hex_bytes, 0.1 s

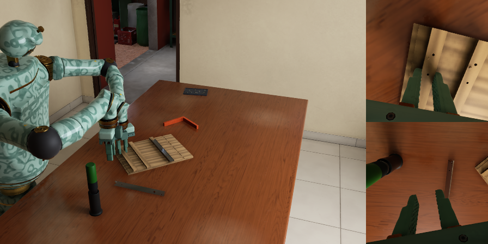R -256 744 1208, 0 100 1, 5 -1 100, 28. L -269 915 1523, 0 100 0, 89 0 46, 18. Base. Camera 937, 0 45 89, 100 -1 0

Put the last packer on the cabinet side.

800800800800800800BF37FF80380A80380281CFFF800800800
